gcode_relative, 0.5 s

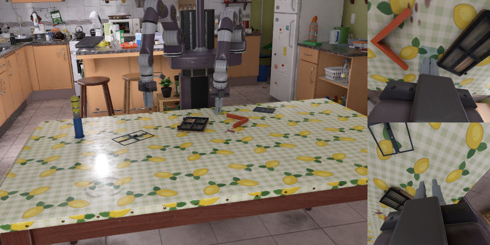R 390 -381 111, 0 1 -100, -85 -52 -1, 20. L 449 -30 72, -7 -4 -100, -5 -100 4, 5. Base. Camera 2105 -515 602, -93 17 -33, 19 98 -3

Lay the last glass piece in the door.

T2 G91 G1 X-29.1 Y-106.2 Z-5.0 A-1.6 B-0.3 C-15.5 S0.0
